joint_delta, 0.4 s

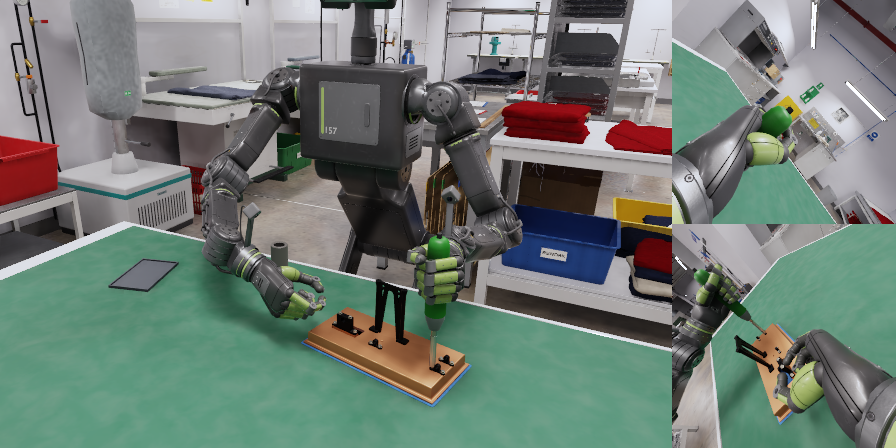R joints 54 4 -62 50 113 -51 8, 502 158 87, -60 73 -34, 80 56 -20, 5, tips 18 33 106, 18 62 108, 6 43 74, -10 40 66, -21 39 59. L joints 7 31 -3 101 -28 -16 144, 599 339 221, 85 -52 6, -51 -85 -13, 0, tips 35 -63 103, 20 -36 69, 5 -35 69, -9 -31 65, -21 -30 63. Torso joints 390. Base. Camera 1270 567 562, -83 -42 -36, -46 89 1

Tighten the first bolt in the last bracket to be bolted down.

R500499500498500500499499t500500500i500500500m500500500r500500500l500500500 L500492504493495510500500t499498498i500493485m499488490r498488489l500490485 B500500500
